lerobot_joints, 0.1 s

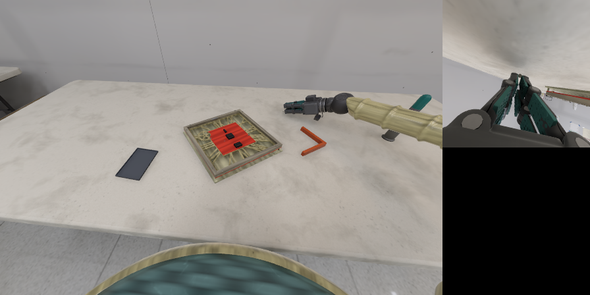R joints 101 57 70 90 -31 -27 -61, 915 -256 807, 51 74 -44, -82 57 1, 6. Torso joints 405. Base. Head 6 44. Camera 132 8 1257, 71 8 -70, 11 -99 0
{"j1.pos": 100.6, "j2.pos": 57.4, "j3.pos": 70.2, "j4.pos": 90.4, "j5.pos": -31.2, "j6.pos": -27.4, "j7.pos": -60.7, "grip.pos": 5, "t1.pos": 404.8, "forward.pos": 0.0, "left.pos": 0.0, "turn_left.pos": 0.0, "pan.pos": 6.2, "tilt.pos": 44.4}

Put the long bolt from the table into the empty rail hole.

{"j1.pos": 107.1, "j2.pos": 56.8, "j3.pos": 65.0, "j4.pos": 91.5, "j5.pos": -32.8, "j6.pos": -29.4, "j7.pos": -52.4, "grip.pos": 0, "t1.pos": 404.8, "forward.pos": 0.1, "left.pos": 0.0, "turn_left.pos": 0.0, "pan.pos": 6.2, "tilt.pos": 44.4}
